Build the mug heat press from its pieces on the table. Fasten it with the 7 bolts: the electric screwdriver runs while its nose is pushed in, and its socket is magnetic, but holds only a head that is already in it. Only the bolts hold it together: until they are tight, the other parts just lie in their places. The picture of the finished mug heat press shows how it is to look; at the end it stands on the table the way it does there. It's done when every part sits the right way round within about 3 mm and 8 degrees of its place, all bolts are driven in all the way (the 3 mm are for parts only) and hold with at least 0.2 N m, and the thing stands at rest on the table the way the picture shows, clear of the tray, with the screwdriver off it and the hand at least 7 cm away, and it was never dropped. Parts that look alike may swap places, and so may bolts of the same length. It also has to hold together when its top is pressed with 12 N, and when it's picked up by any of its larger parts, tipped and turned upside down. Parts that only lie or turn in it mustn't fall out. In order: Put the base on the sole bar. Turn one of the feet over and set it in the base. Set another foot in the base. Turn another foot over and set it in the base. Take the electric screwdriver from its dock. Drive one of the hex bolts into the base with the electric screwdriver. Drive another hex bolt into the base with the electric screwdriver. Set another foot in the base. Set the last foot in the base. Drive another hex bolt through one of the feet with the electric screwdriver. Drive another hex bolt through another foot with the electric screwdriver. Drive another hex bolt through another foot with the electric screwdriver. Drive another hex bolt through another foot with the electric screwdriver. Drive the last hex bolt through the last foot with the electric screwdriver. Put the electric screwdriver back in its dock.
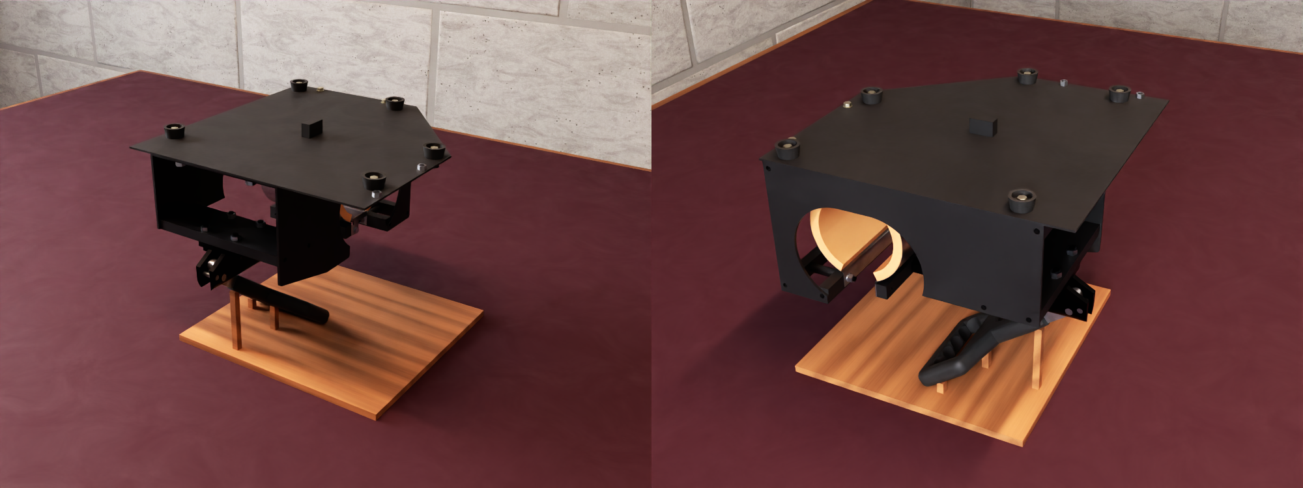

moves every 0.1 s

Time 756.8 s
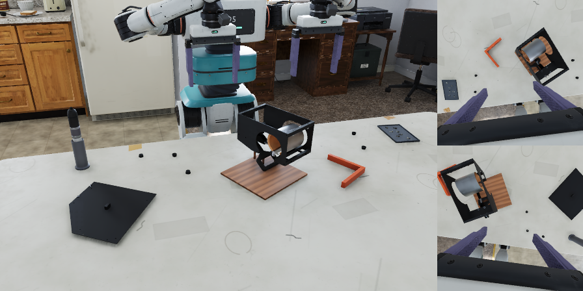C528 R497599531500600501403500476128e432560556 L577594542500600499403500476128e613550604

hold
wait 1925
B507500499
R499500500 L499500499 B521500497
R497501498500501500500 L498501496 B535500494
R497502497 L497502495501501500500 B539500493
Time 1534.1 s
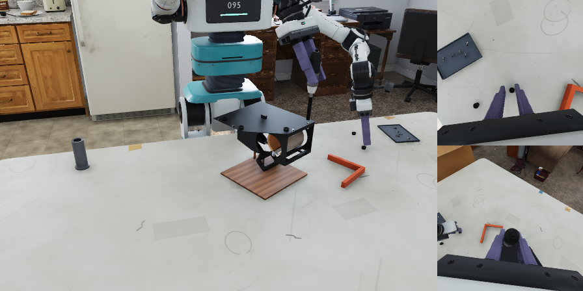C528 R570587502537584461428500431030e475519552 L636662553524597494472501404027e637589630

R500494500
R500494501
hold
hold
hold
hold
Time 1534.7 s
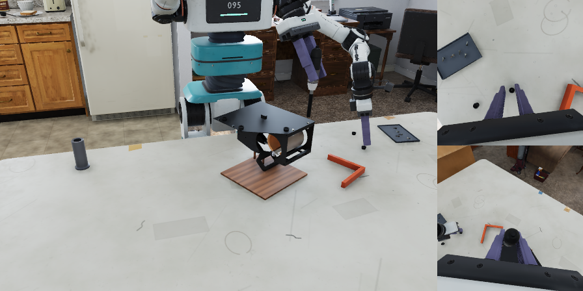C528 R570585502537584461428500431030e474519552 L636662553524597494472501404027e637589630

R500499500
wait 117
L500501499
L500504498
L499507498
L499508499
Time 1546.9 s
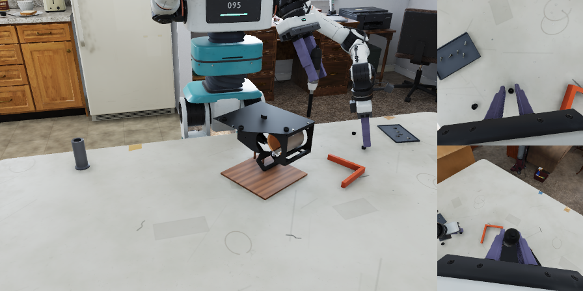C528 R570585502537584461428500431030e474519552 L636663552524597494472501404027e637589629

L500507499
L500505499
L499504499
L500504500
L500503500
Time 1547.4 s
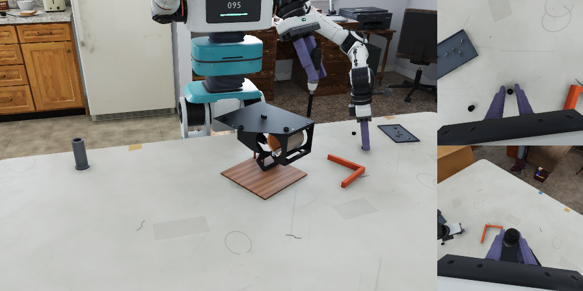C528 R570585502537584461428500431030e474519552 L636667552524597494472501404027e636591629

hold
hold
L500500500500500500484
hold
hold
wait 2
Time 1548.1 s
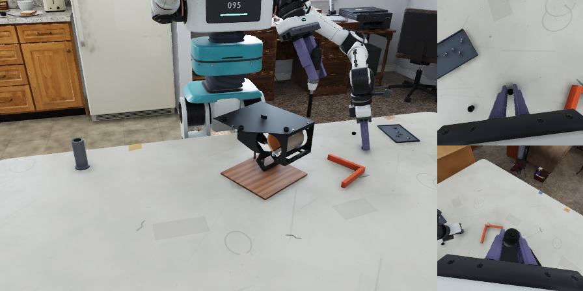C528 R570585502537584461428500431030e474519552 L636667552524597494472501404016e636591629

hold
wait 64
R500495500 L500496500
R499489500 L500492500
R491482498 L498488500
R482478495 L494486500500501500500
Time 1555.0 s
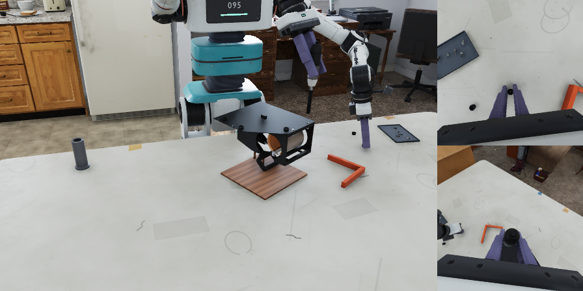C528 R569581501537584461428500431030e473517552 L636664552524597494472501404016e637590629

R472474492500499500500e474487500 L488483499500503500500
R463473490 L482480497500505500500
R457475491500499500500 L476476496500507500500
R455479492500498500500e458493501 L470472494500510500500e500495489
R453480493500498500500 L468471494500513500500
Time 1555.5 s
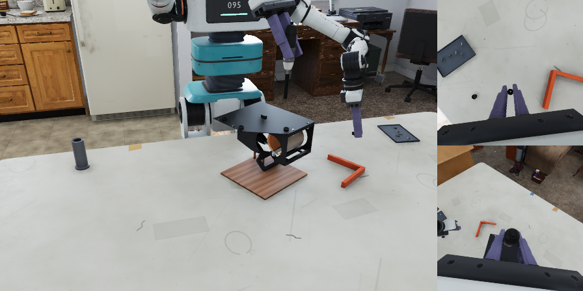C528 R549568497539584461429500429030e453512552 L624652550523597490460500408016e637588626

R450481494500498501500 L467472495501517500500
R449483496500497501500e456499506 L466474495501521500500
R449485497501497500500 L466476495500524500500
R449489499501498500500 L468477495500527500500
R450492500500498501500e459506512 L468478494500529501500
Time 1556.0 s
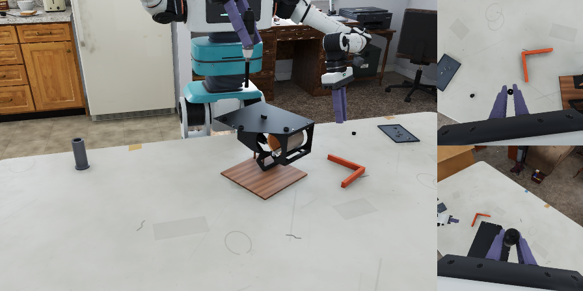C528 R520560495540584464433500426030e428513555 L606637547518597482426501432016e636586620

R449493501500498501500 L467479494500529501500
R447494503501497500500e460511516 L468481496500529500500
R447495503500497500500 L468482497500530500500
R448496503500498501500 L469482497500530500500
R449497504 L470483497500529500500
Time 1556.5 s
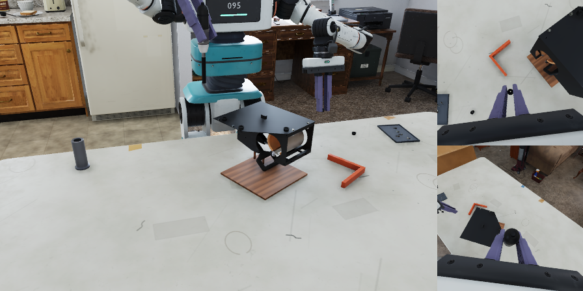C528 R492557496542584465436500423030e406520564 L588626545505597475401501483016e634584613

R449499506500498500500e468515520 L470484497501529501500
R449504507 L468482496501529501500
R448509508501499500500 L466480496500529500500
R448512509501499501500 L465481496499528500500
R449513510 L464481496499526501500e488488475
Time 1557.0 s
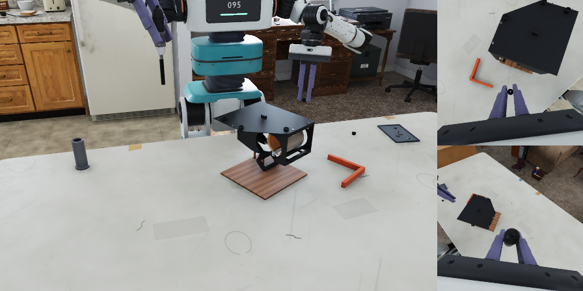C528 R463560500543584466439500421030e389532576 L570616542491597477408500538016e629581602

R452518510500499501500 L462482497500523501500e487481473
R454524508 L460483497500519500500
R457529508 L460487497500515500500e479489473
R461532509 L462492497500511500500e481485477
R465533510 L469497497500508501500
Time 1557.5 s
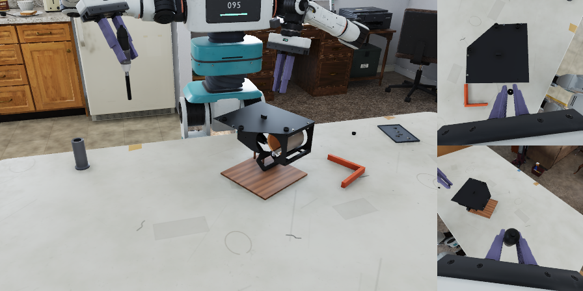C528 R440572504543584467439500420030e379547590 L550609541484597481425500566016e619572587

R467534511 L477503497500505501500
R472531511 L485510498499503501500
R478525509500499500500e496521517 L491515499499503500500
R484520508 L496514500e500504500
R488516506 L499511500
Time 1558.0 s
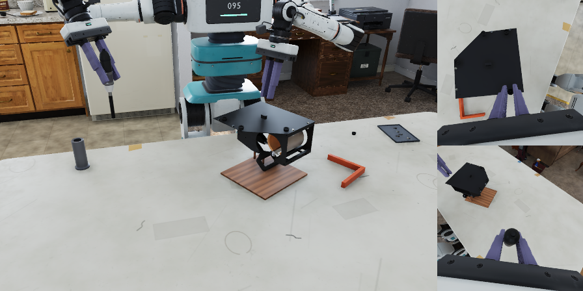C528 R424590510544584467440500420030e375559601 L541614540483597483431500572016e615574584

R493509504 L500505500
hold
hold
hold
hold
L500501500
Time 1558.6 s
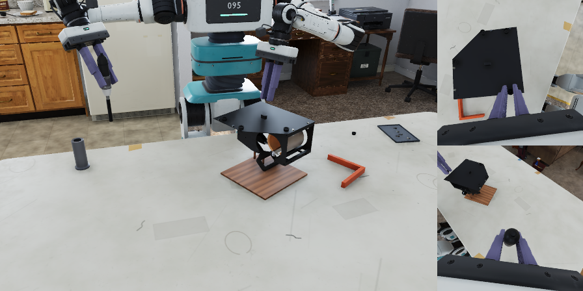C528 R422592511543584467440500420030e375560603 L540615540482597482431500572016e615574584

hold
L500500500
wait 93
L500501500
L499504500
L499506501
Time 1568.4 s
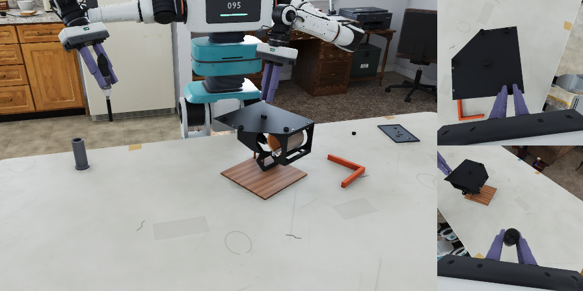C528 R422592511543584467440500420030e375560603 L540617540482597482431500572016e615575584

L499506501
L500505500
L500504500
L501503501
L501503501
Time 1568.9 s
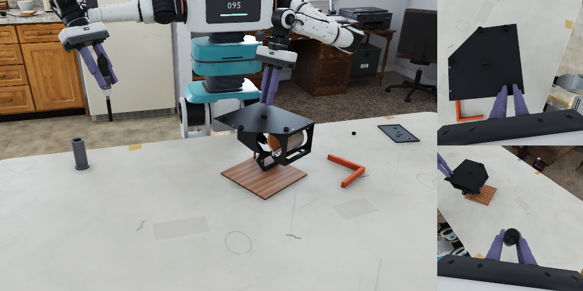C528 R422592511543584467440500420030e375560603 L540619540482597482431500572016e615576585

hold
L500502500
hold
hold
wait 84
L500501500500500500515
